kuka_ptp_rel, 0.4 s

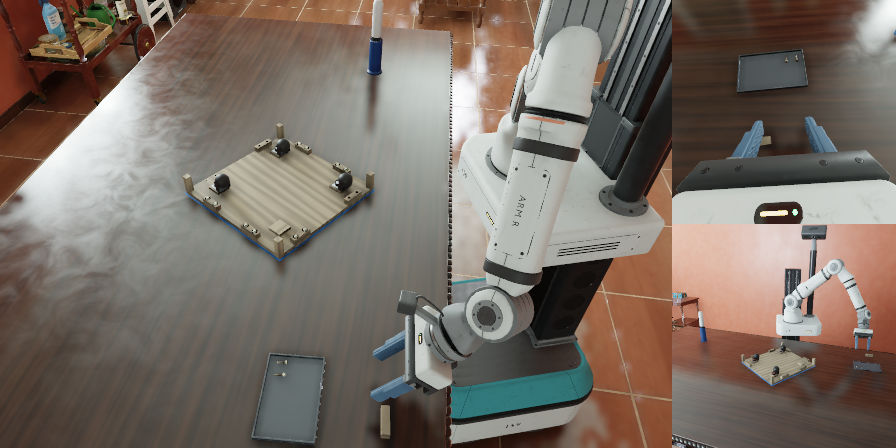R joints -59 44 105 -67 41 131, 468 413 58, 61 -17 -78, -26 -96 0, 60. Torso joints 455. Base. Camera 612 829 776, -13 -72 -68, -99 17 0

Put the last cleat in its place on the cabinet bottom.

PTP_REL {A1 -4.30, A2 4.48, A3 -5.56, A4 -2.85, A5 4.29, A6 2.63}
